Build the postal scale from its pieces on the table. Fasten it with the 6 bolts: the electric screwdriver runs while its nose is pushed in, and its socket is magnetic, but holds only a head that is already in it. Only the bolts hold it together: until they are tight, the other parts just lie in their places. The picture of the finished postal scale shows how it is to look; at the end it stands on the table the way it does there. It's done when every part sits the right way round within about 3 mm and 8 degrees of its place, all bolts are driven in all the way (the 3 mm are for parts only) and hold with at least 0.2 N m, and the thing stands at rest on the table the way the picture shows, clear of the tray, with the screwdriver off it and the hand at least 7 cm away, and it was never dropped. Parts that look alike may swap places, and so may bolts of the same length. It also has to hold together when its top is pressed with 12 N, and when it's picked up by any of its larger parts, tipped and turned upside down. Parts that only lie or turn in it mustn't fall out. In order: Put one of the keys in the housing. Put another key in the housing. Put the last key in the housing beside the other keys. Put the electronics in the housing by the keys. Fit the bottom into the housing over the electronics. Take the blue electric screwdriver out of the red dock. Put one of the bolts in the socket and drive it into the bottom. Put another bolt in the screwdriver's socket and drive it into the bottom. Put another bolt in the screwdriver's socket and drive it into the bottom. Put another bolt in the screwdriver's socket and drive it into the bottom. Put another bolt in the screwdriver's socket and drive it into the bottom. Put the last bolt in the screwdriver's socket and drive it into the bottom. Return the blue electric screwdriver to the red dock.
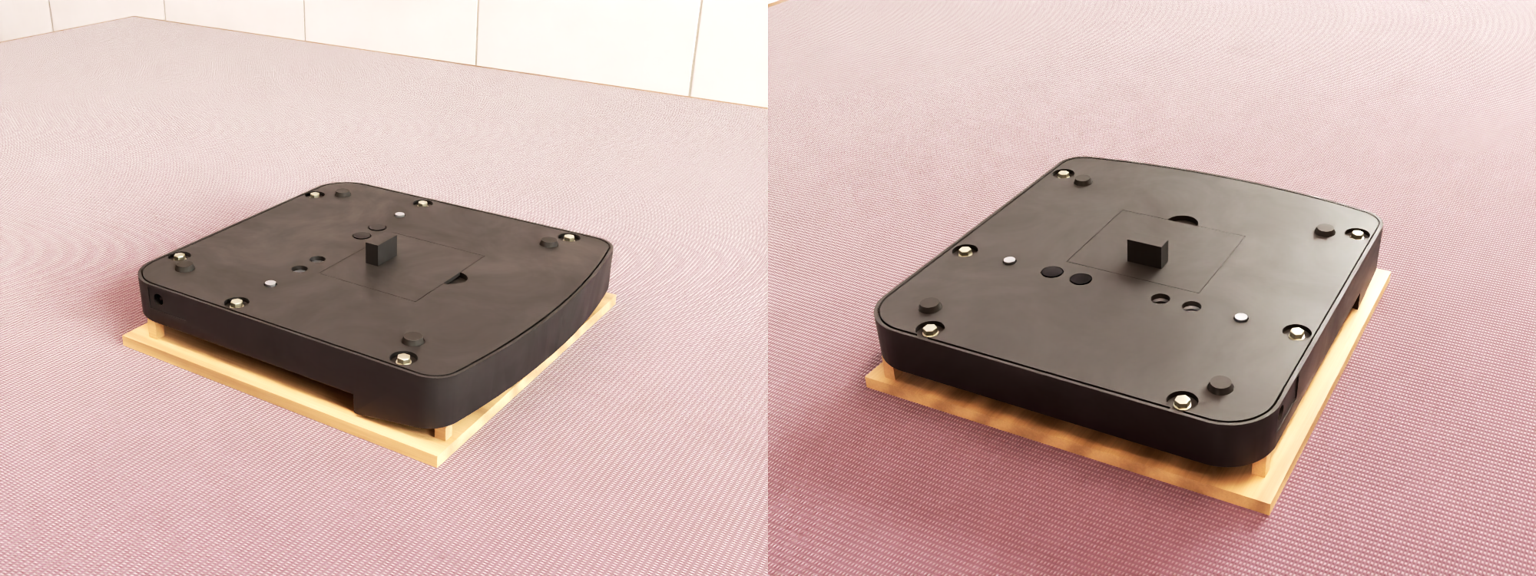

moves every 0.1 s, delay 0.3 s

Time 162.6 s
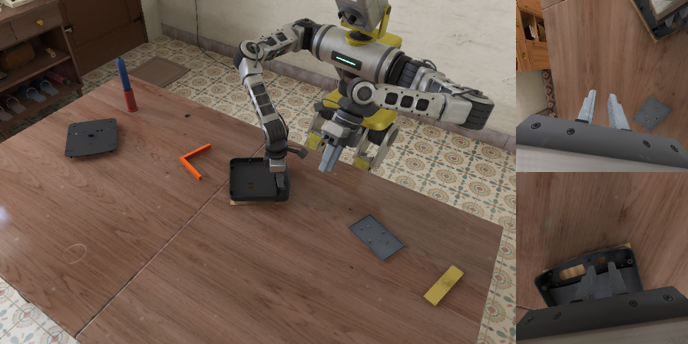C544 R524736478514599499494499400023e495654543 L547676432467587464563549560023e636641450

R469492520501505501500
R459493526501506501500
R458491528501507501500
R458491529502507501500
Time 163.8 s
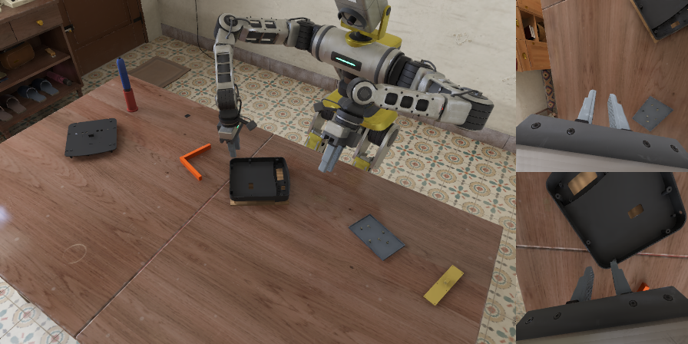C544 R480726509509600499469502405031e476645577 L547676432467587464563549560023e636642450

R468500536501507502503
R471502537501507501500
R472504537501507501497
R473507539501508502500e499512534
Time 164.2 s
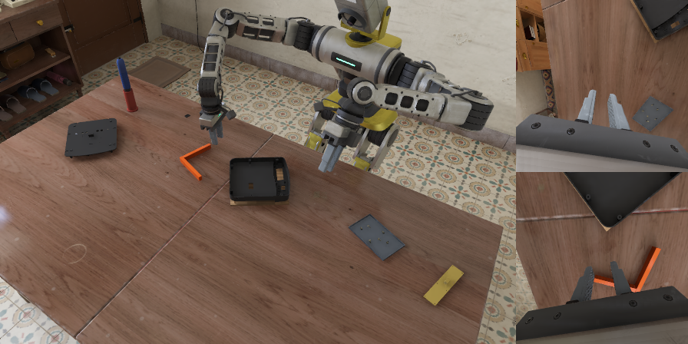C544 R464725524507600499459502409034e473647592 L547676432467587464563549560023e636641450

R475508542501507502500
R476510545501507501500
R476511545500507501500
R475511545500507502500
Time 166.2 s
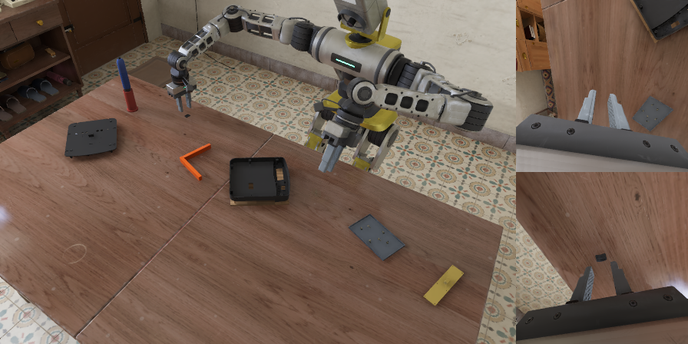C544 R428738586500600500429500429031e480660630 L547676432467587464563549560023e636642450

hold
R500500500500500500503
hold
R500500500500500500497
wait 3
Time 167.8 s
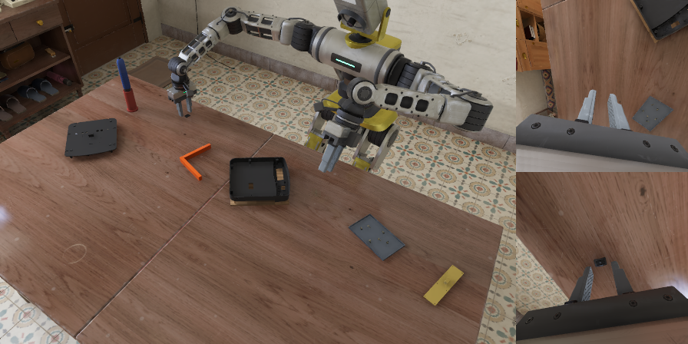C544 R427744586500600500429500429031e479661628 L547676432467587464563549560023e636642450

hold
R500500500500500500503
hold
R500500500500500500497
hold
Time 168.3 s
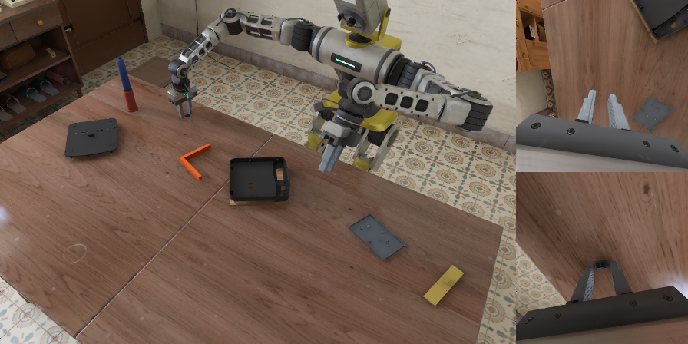C544 R427746586500600500429500429034e479661628 L547676432467587464563549560023e636642450

hold
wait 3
R500500500500500500503
hold
R500499499500500500497
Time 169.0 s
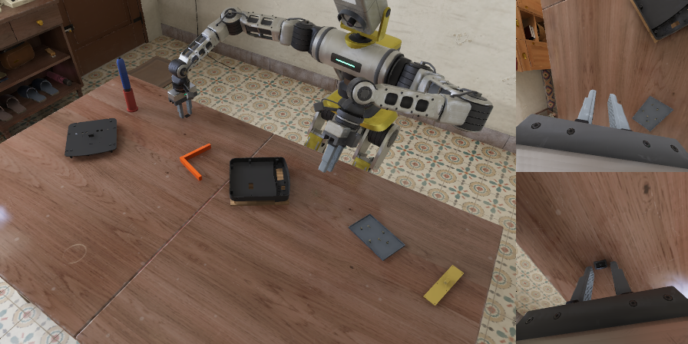C544 R427746586500600500429500429031e479661628 L547676432467587464563549560023e636642450

hold
R500500500
hold
hold
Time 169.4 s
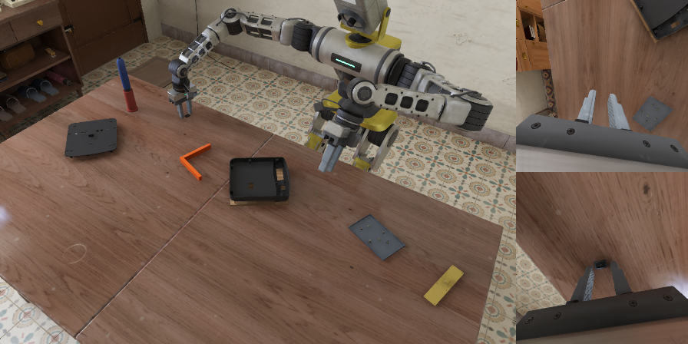C544 R427746586500600500429500429031e478661628 L547676432467587464563549560023e636642450

hold
R500500500500500500503
hold
R500500500500500500497
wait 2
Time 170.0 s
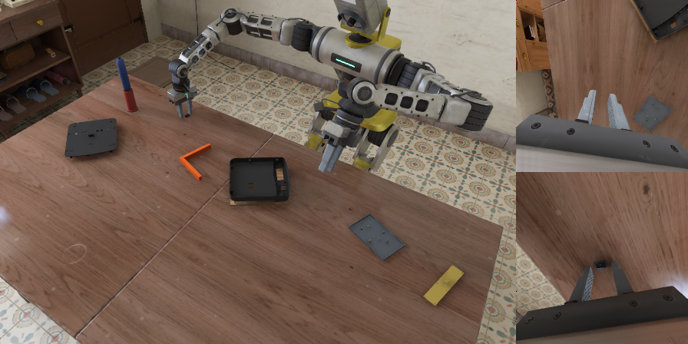C544 R427746586500600500429500429034e479661628 L547676432467587464563549560023e636642450

R500499499
hold
hold
hold
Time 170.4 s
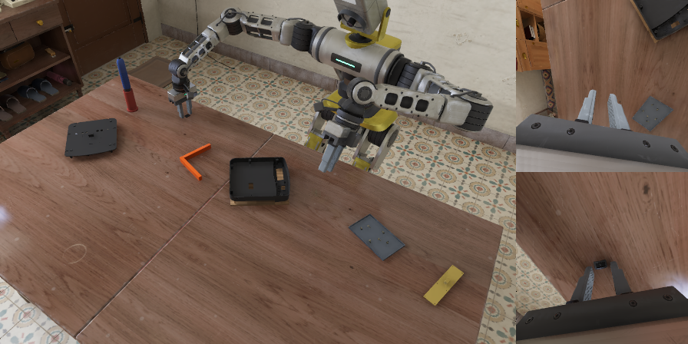C544 R427745586500600500429500429031e479661628 L547676432467587464563549560023e636642450

R500500500500500500503
hold
R500500500500500500497
hold
hold
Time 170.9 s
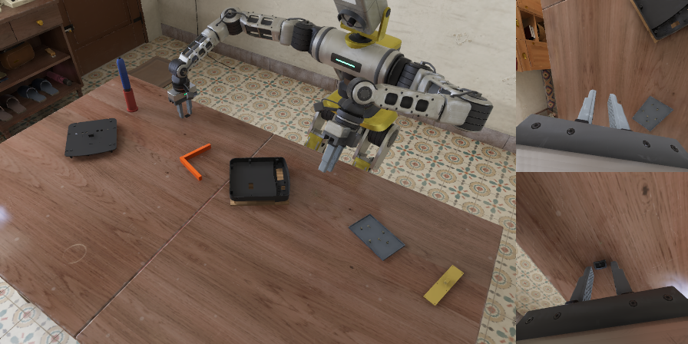C544 R427745586500600500429500429034e478661628 L547676432467587464563549560023e636642450

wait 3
R500500500500500500497
R500500500500500500496
hold
R500500500500500500497
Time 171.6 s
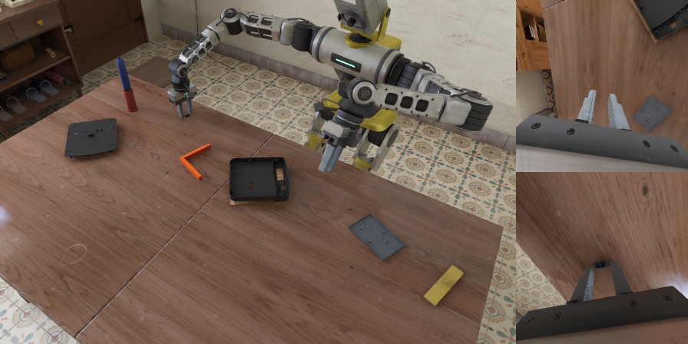C544 R427745586500600500429500429031e478661628 L547676432467587464563549560023e636642450

hold
R500500500500500500497
hold
R500500500500500500497
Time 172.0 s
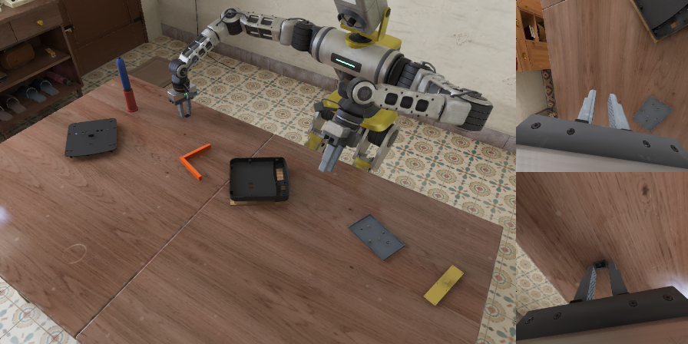C544 R427745586500600500429500429024e478661628 L547676432467587464563549560023e636642450

hold
hold
hold
hold
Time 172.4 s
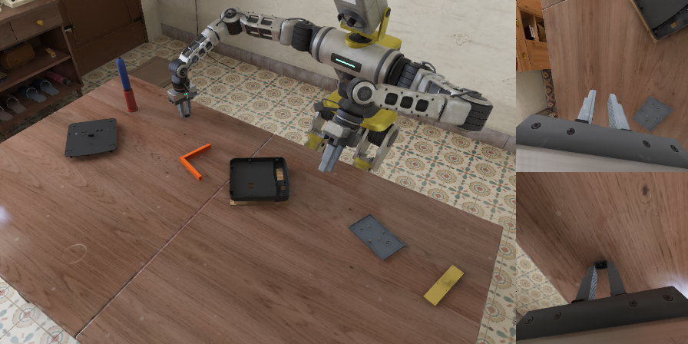C544 R427745586500600500429500429020e478661628 L547676432467587464563549560023e636642450

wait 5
R500498500
R500491500
R503484498500500500497
R511480488500498500500
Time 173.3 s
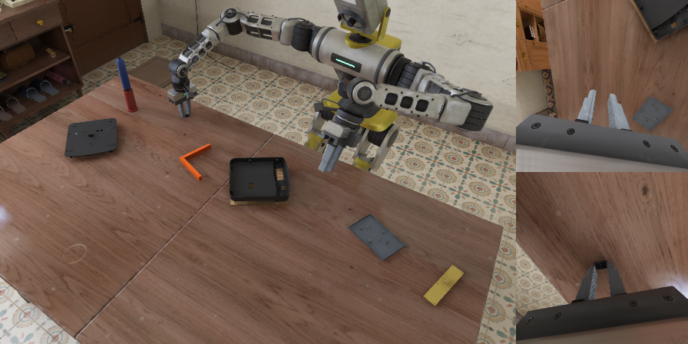C544 R427745586500600500429500429018e479661628 L547676432467587464563549560023e636642450

R499502500500500500500
R493511508500501500497
hold
R500499500500500500497
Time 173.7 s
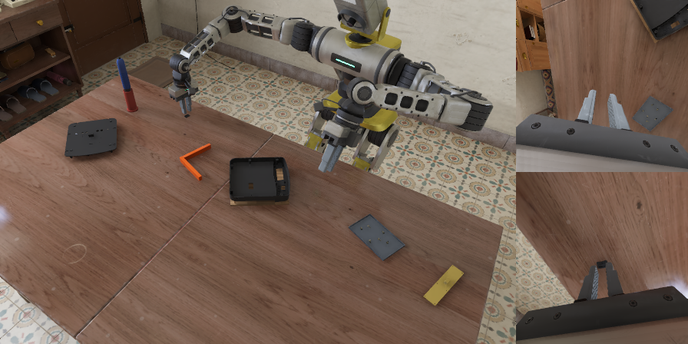C544 R429740584500600500430500429015e479660629 L547676432467587464563549560023e636642450

hold
R500501500500500500497
hold
R500500500500500500497
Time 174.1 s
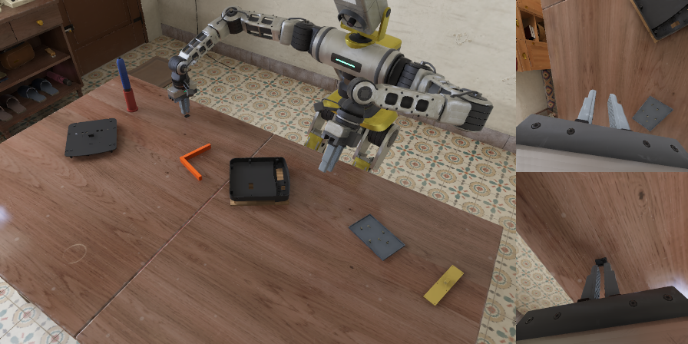C544 R428742586500600500430500429002e479661629 L547676432467587464563549560023e636642450

hold
hold
hold
hold
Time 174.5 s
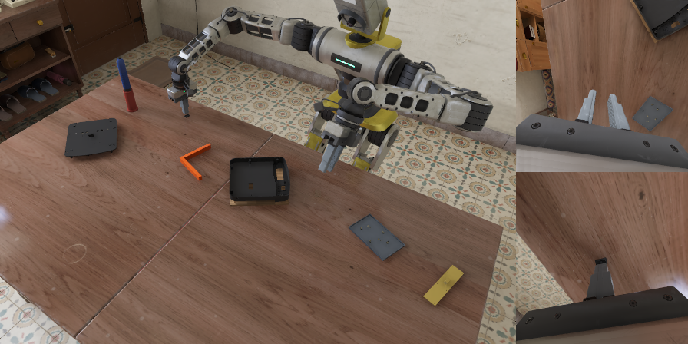C544 R428742585500600500430500429000e479661629 L547676432467587464563549560023e636642450

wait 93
R500500500500500500530
hold
hold
hold
hold
R500497500
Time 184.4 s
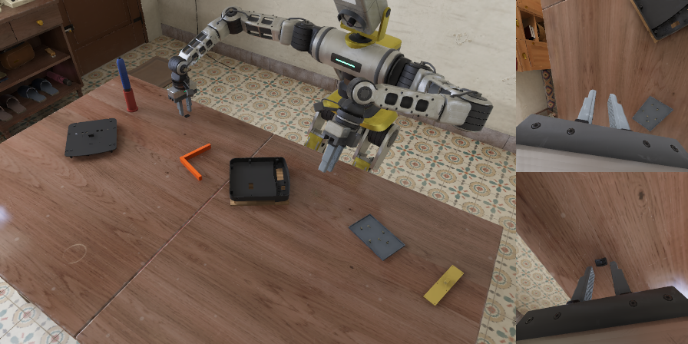C544 R428742585500600500430500429030e479661629 L547676432467587464563549560023e636642450

R500493500
R500492500
R500494500
R500496500
hold
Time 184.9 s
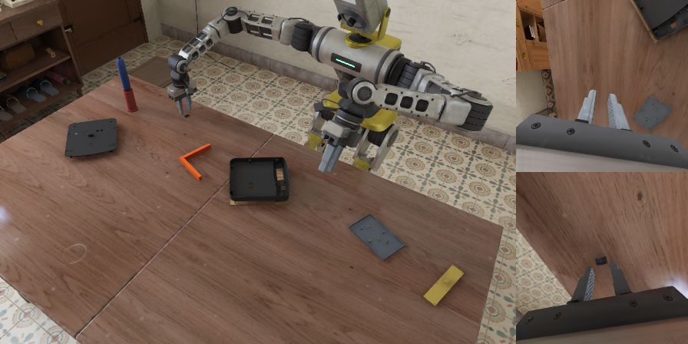C544 R428739586500600500430500429030e479660630 L547676432467587464563549560023e636642450

hold
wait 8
R499504500
R499509501
R499511501
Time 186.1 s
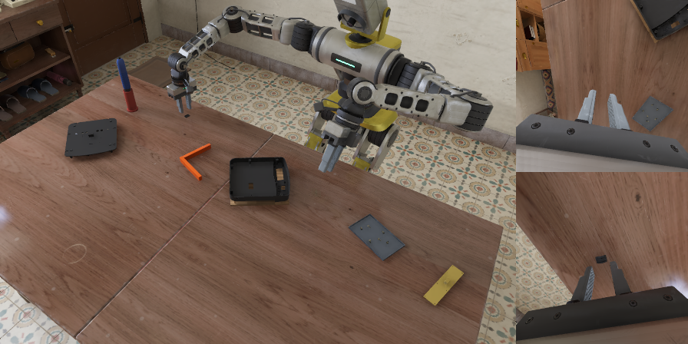C544 R428739586500600500430500429030e480660630 L547676432467587464563549560023e636642450

R499510501499500501500
R499509501
R500508501
R499505500
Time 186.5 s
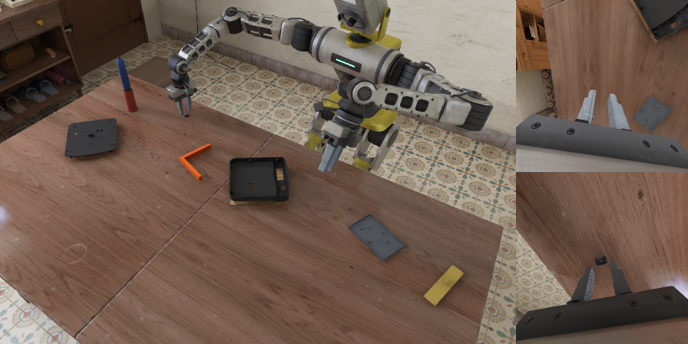C544 R427743586500600500430500429030e479661629 L547676432467587464563549560023e636642450

R500502500
hold
hold
hold
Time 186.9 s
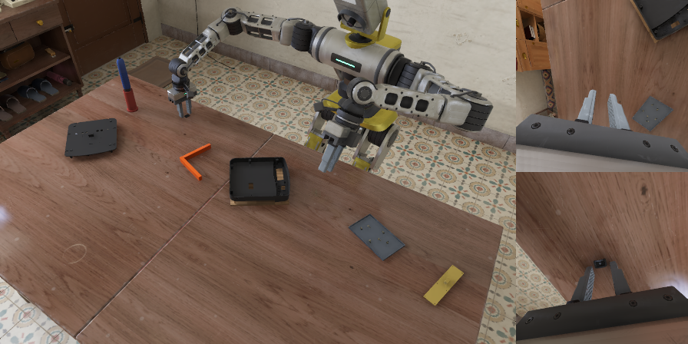C544 R427745586500600499430499429030e479662628 L547676432467587464563549560023e636642450

hold
hold
R500500499
hold
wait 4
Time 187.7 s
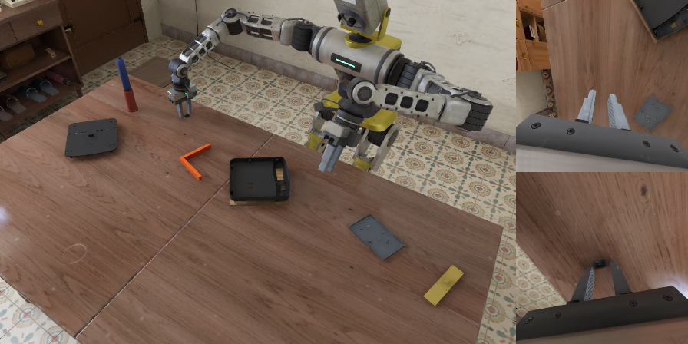C544 R427745586499600499430499429030e479662628 L547676432467587464563549560023e636642450

R500500500500500500497
R500500500500500500496
hold
R500500500500500500497
hold
R500500500500500500497
hold
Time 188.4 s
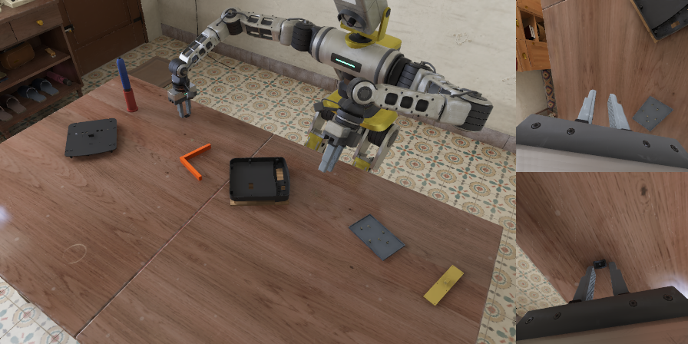C544 R427745586499600499430499429023e479662628 L547676432467587464563549560023e636642450

hold
hold
hold
hold
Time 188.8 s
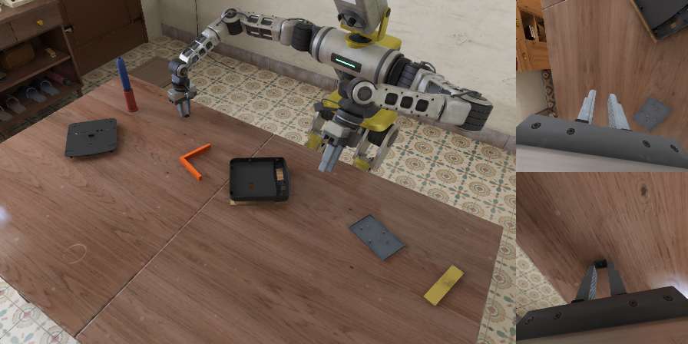C544 R427745586499600499430499429021e479662628 L547676432467587464563549560023e636642450

hold
hold
hold
hold
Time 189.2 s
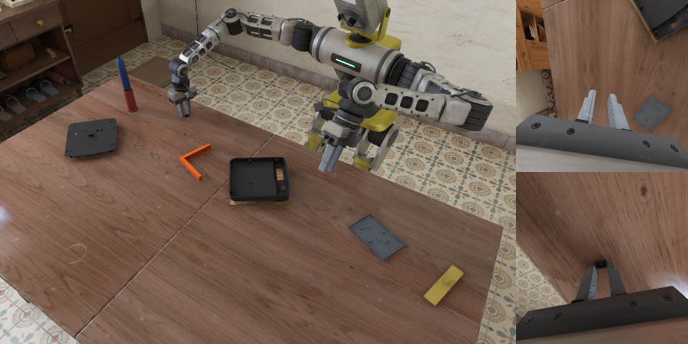C544 R427745586499600499430499429021e479662628 L547676432467587464563549560023e636642450

R501498500
R501490500
R504482497
R512479487500498499500
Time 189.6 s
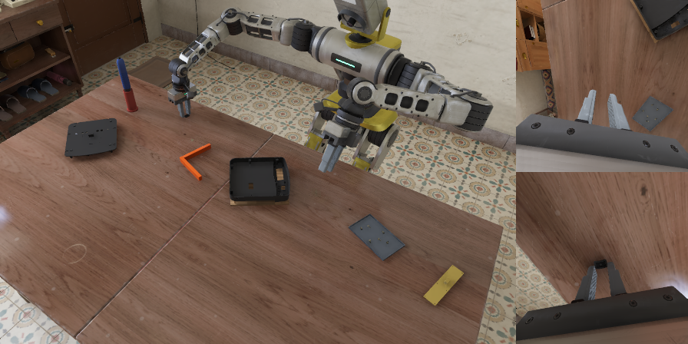C544 R427745586499600499430499429021e479662628 L547676432467587464563549560023e636642450

R521480476501495499500
R528485468501493499500
R531490464500493498500e496493491
R533491462500493498500
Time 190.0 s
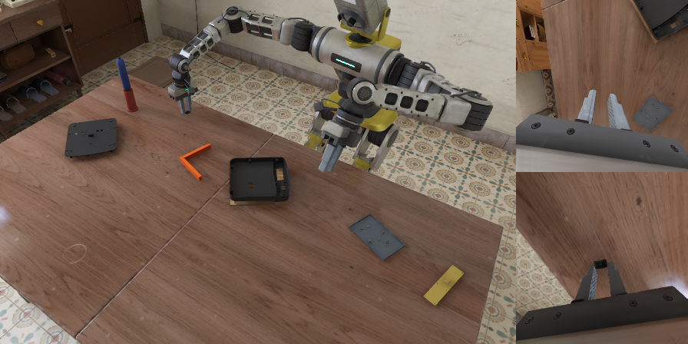C544 R431738582500600499431500427021e480660630 L547676432467587464563549560023e636642450

R534490462500493498500
R534489463499493498500
R534489464499492498500
R534490463500492498500e493490477
